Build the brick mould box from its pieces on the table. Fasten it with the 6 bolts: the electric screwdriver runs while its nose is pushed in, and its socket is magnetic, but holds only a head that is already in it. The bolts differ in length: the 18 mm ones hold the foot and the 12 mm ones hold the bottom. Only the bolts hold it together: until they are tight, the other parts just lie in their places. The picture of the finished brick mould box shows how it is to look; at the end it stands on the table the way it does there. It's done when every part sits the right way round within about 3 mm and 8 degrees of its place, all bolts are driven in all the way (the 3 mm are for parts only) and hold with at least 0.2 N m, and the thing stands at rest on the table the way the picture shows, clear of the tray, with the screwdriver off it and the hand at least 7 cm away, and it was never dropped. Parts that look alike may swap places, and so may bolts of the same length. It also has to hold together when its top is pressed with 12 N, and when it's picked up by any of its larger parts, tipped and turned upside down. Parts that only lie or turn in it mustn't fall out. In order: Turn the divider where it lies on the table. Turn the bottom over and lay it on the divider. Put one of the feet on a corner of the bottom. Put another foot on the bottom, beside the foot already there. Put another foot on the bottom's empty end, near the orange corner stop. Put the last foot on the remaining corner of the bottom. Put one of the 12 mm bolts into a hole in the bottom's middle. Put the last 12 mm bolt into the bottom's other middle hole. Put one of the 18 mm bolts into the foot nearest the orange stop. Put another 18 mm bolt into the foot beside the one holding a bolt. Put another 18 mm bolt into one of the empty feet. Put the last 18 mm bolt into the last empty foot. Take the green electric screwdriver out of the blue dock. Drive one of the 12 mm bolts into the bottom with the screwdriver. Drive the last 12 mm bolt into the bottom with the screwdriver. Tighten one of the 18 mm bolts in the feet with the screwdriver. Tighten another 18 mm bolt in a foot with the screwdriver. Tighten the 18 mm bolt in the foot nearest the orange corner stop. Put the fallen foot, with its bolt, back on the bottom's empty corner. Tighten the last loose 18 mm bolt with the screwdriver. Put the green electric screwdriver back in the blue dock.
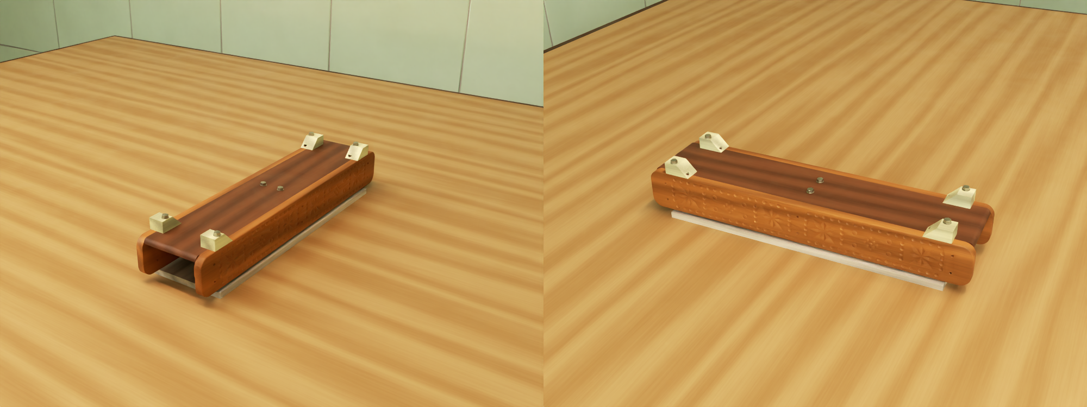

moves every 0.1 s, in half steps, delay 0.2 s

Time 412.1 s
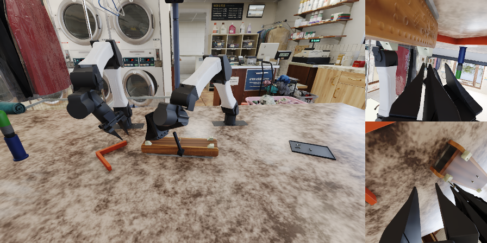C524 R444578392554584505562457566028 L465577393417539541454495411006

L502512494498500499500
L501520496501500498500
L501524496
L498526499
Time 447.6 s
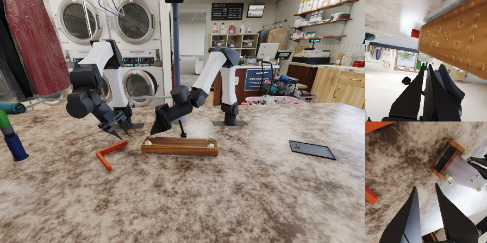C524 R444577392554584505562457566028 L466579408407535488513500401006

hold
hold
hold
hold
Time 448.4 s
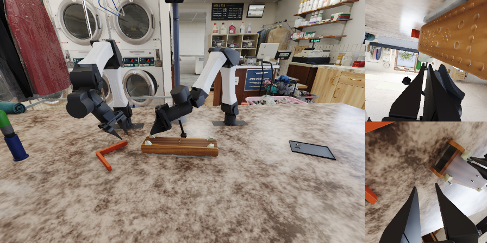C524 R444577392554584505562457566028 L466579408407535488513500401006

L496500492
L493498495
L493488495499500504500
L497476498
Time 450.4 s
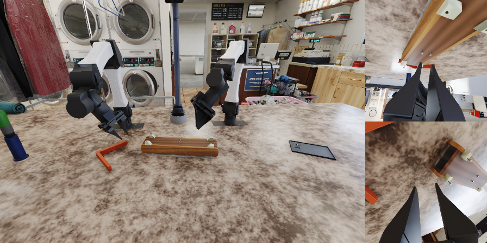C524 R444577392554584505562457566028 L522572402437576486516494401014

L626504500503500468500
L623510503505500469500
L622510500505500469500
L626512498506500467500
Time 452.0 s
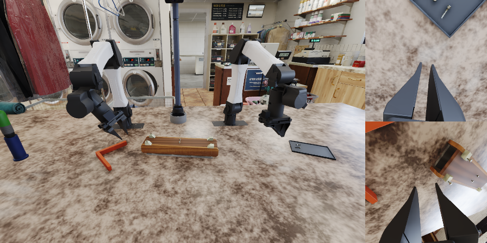C524 R444577392554584505562457566028 L611584403509600497512496401014

L569534514506500485500
L551534514505500489500
L534530514506500492500
L522526513506500495500
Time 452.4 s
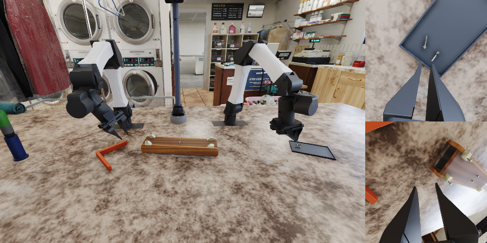C524 R444577392554584505562457566028 L627590405523597500512497401014

L515522510
L510518510504500498500
L507514507
hold
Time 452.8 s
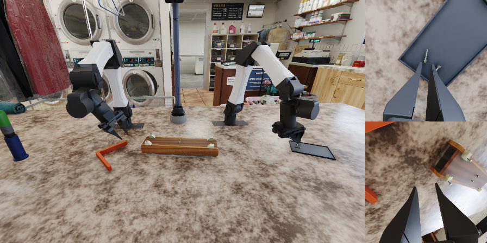C524 R444577392554584505562457566028 L630593406525597501512498401014

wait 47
L504508505
hold
hold
hold
hold
hold
hold
hold
hold
hold
hold
hold
hold
hold
hold
hold
L504510505504502498500
L502516504505502493500
L500522503504502491500
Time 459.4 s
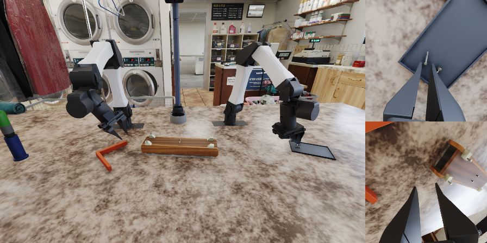C524 R444577392554584504562457566028 L630593406526597502512498401014

L502522504504502491500
L500520503503502492500
L500516503
L498514503
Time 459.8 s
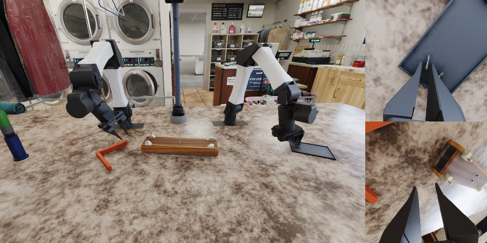C524 R444577392554584504562457566028 L630596406531595503511499401014

hold
L498512503503500500492
hold
L495514507
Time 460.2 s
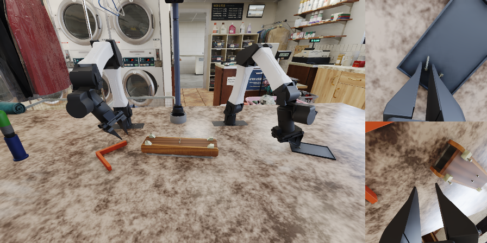C524 R444577392554584504562457566028 L631596406532595502510499401013

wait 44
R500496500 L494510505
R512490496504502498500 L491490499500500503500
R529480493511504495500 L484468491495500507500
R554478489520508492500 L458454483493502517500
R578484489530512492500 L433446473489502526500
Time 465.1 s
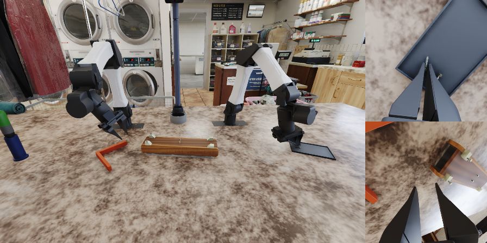C524 R445576392554584505562456565028 L630596406532595503510499401006

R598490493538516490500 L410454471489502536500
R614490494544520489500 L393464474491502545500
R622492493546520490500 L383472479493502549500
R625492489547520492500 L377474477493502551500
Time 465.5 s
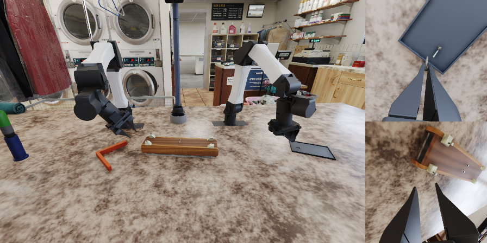C524 R457574390558580514564444553028 L620590403517599499509497400007

R623492488547520492500 L374478478495502550500
R621492487546520490500 L371480478496502551500
R621492487544520489500 L372478477497502549500
R621492487544520489500 L373472472496502551500
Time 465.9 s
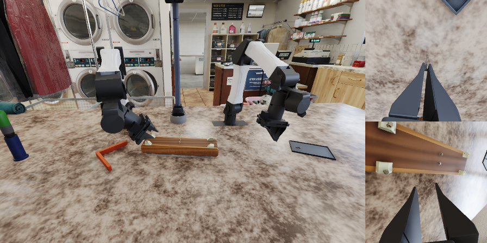C524 R479572388565571527566429526028 L597587400483599496509498400006

R615492490543518491500 L372472470496502551500
R603494492540514491500 L375478469496502551500
R589496494535512492500 L373482475498502552500
R574498498529510493500 L377484477498500552500
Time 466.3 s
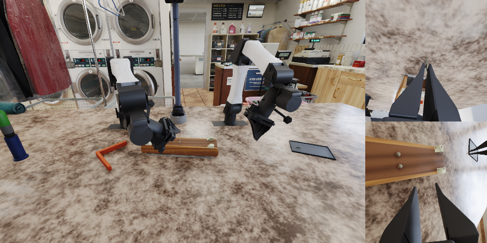C524 R500570385573558536563422498028 L573582395453588494508497400006

R557498498523506494500 L380482477497500549500
R544500499518504495500 L386484482498502548500
R527502499512502496500 L402488490500504542500
L421494498502504536500
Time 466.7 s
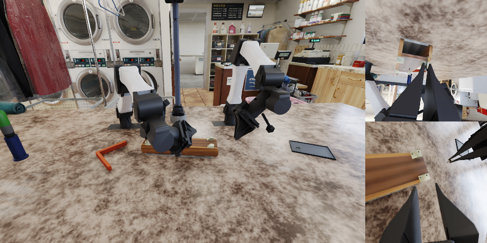C524 R514569385578548540559422479028 L551578390427567491508496400006

L438500501502504528500
R507502500 L453504504502504521500
L464508506504502515500
L473512508505502511500
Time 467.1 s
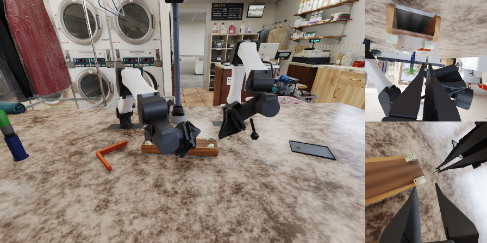C524 R517568385578546541559423475028 L534575388412547492506495400006

L480514508504502508500
L487514505504502508500
hold
hold
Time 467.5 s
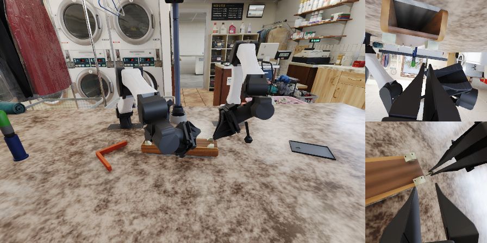C524 R517568384578546541558423475028 L531577388410543493505496400006

L494506505
hold
hold
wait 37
L498508503
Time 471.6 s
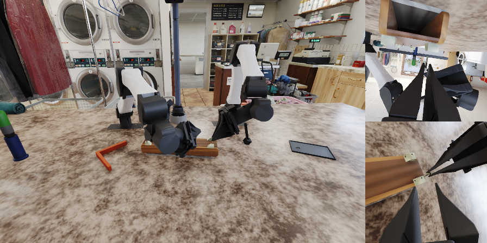C524 R517568384578546541558423475028 L530577388409542494505497400006

L500510500500500503500
L499512502
L500512503
L500512503
L500512503
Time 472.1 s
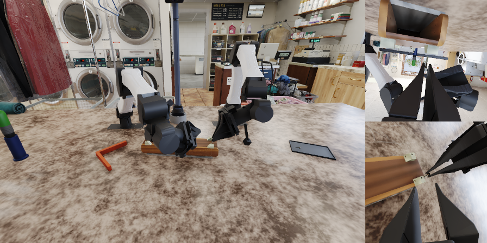C524 R517568384578546541558423475028 L531578388409542493506496400006

L499514502
L498514503503500502500
L495514504
L494512505
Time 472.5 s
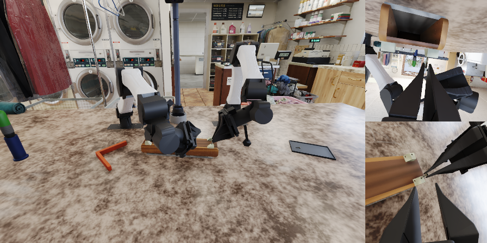C524 R517568384578546541558423475028 L530580388409542494505496400006

L498506506502500501500
L504498505499500502500
L501504506502502501500
L493514510506502502500
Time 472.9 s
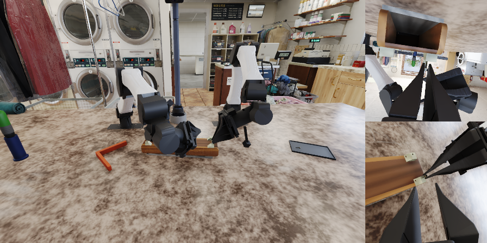C524 R517568384578546541558423475028 L530580388409541493506496400006

L493516507
hold
hold
hold
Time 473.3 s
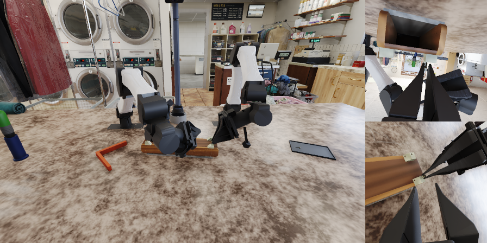C524 R517568384578546541558423475028 L530581388409541494505497400006

hold
hold
hold
hold
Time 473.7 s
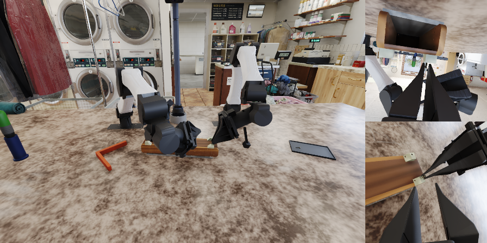C524 R517568384578546541558423475028 L530581388409541494505497400006

hold
hold
hold
hold
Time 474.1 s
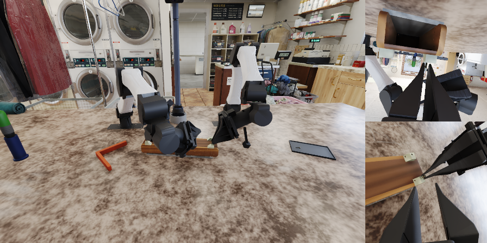C524 R517568384578546541558423475028 L530581388409541494505497400006

hold
hold
hold
hold
hold
hold
hold
hold
L495508507
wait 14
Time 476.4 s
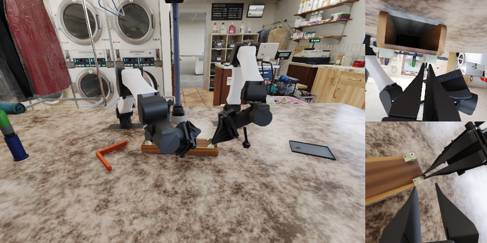C524 R517568384578546541558423475028 L530581388409541494505497400006

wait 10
L495506504
L496504502502502501508
hold
hold
hold
L494498501
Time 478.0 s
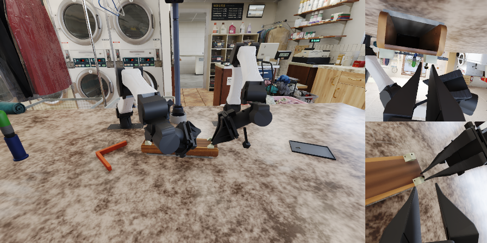C524 R517568384578546541558423475028 L530581388409541494505496400014

L496486499499502502500
L497476498497502500500
L497466498
L508460496498496499500
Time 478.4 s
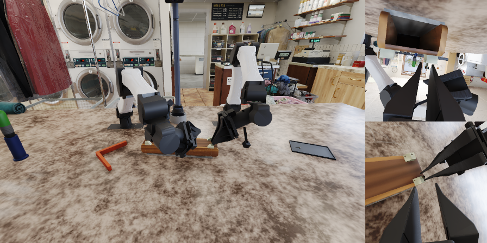C524 R517568384578546541558423475028 L530581388409541494505497400014

L530458492508482496500
L556466493522468493500
L582482498536454494500
L591498505546444493500
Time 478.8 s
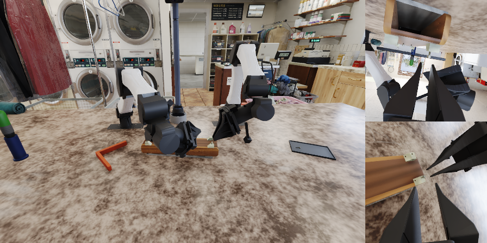C524 R517568384578546541558423475028 L535576388411544489514504401014

L589506509549442493500
L587512512551442494500
L591520512552440495500
L594522512554438496500
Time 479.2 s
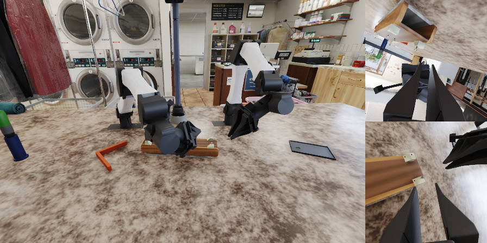C524 R517568384578546541558423475028 L551576388420553473548531418014

L594520512552440495500
L594518509552440495500
L593514506552440495500
L590512507551440497500
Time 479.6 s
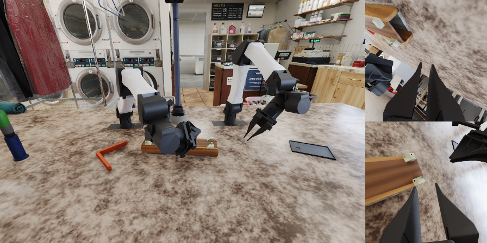C524 R517568384578546541558423475028 L569580390434566463575550456014

L588512507551440497500
L589514509551438497500
L592516511549440495500
L595518515549440495500
